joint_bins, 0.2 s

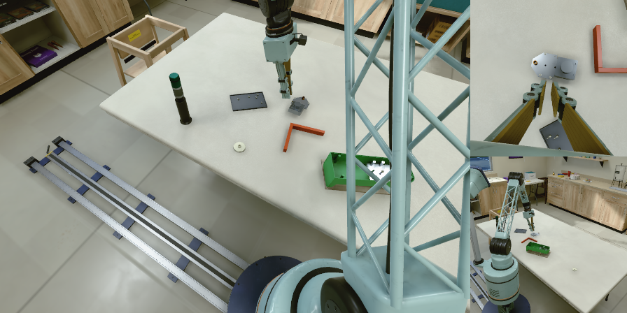R joints -9 43 99 -20 49 137, 782 31 53, -10 -28 -96, -92 40 -2, 15. Torso joints 7. Base. Head 2 57. Camera 50 213 664, 55 2 -84, 4 -100 0

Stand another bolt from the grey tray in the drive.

127 118 143 128 102 95 17 128 128 128 128 128 128
